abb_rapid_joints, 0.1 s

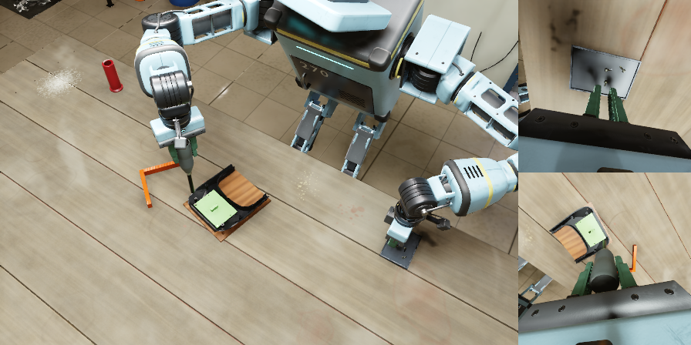R joints 126 25 -79 77 -88 104 -8, 588 -148 248, 1 0 -100, 87 -49 1, 37. L joints 97 78 -84 125 77 -79 -41, 386 368 30, 0 -1 -100, 100 2 0, 15. Torso joints 368. Base. Camera 1036 376 1062, -49 -34 -80, -56 83 -1
T_ROB_R: MoveAbsJ [126.2,25.3,-79.4,77.0,-87.6,103.7,-7.9], vmax, fine, tool0;
T_ROB_R: g_MoveTo 37.3;
T_ROB_L: MoveAbsJ [97.0,78.1,-84.5,124.7,76.6,-78.9,-41.2], vmax, fine, tool0;
T_ROB_L: g_MoveTo 14.6;
Set_torso [368.1];
Set_base [0.0,0.0,0.0];

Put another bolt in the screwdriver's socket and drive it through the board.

T_ROB_R: MoveAbsJ [126.2,25.2,-79.3,77.1,-87.6,103.7,-7.8], vmax, fine, tool0;
T_ROB_R: g_MoveTo 0.2;
T_ROB_L: MoveAbsJ [97.0,78.1,-84.5,124.7,76.6,-78.8,-41.2], vmax, fine, tool0;
Set_base [0.0,0.2,0.0];
